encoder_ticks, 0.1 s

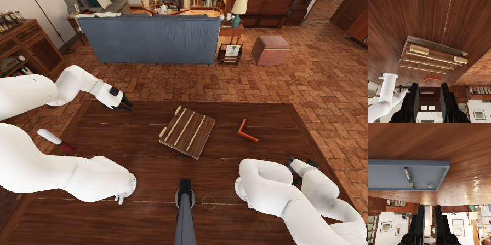R joints -9 -56 -116 162 -124 2 22, 190 -626 66, 64 -39 -66, 52 85 1, 13. L joints 24 -20 -42 134 26 75 65, 414 328 250, 0 -64 -77, 100 0 0, 30. Camera -87 2 799, 59 2 -81, 3 -100 0
1950,1406,724,3886,636,2069,2296,13,2321,1824,1568,3572,2345,2897,2783,30

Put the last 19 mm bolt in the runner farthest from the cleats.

1959,1372,688,3868,609,2069,2279,13,2320,1822,1569,3573,2345,2895,2784,30
